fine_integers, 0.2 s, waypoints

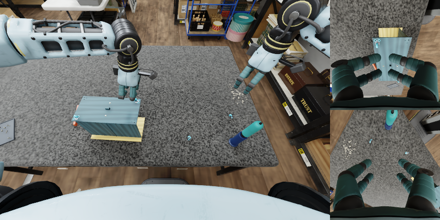R 452 -283 1101, 0 -1 -100, -71 71 0, 56, tips 18 -36 131, 19 36 131, -19 36 131, -19 -36 131. L 453 141 1039, 1 15 -99, -100 8 0, 13, tips 19 14 109, 19 -15 109, -19 -14 109, -19 14 109. Base. Head 0 58. Camera 122 11 1445, 53 -1 -85, 0 -100 1
45213,-28258,110122,12027,-28984,87,5594,1833,-3604,13127,1857,3610,13119,-1857,3612,13109,-1857,-3613,13130,45278,14127,103859,-20533,22266,1548,1289,1852,1424,10898,1857,-1485,10895,-1857,-1397,10864,-1857,1392,10862,0,0,0,16,10132

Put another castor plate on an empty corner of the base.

45255,-29115,109859,12020,-29009,-21,5639,1819,-3630,13124,1857,3639,13122,-1857,3657,13126,-1857,-3642,13132,45317,13321,103950,-20492,22236,1627,1280,1853,1353,10891,1857,-1518,10886,-1857,-1418,10878,-1857,1415,10877,172,-4217,-2,1,10126
